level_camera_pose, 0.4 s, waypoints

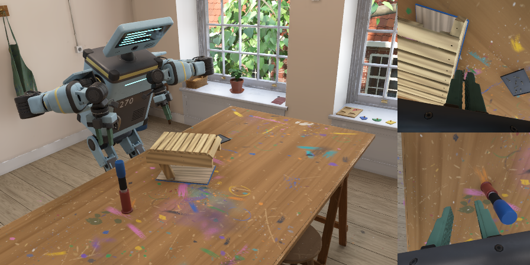R -408 589 1289, 0 100 0, 97 0 -25, 35. L -183 628 1634, 25 95 -17, 23 11 97, 6. Base. Camera 868, -2 40 92, 100 6 0
R398647572500600500597500475035 L454657659525595483523511597006 B500500500

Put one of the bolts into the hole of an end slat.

L448661652544588480537503593000
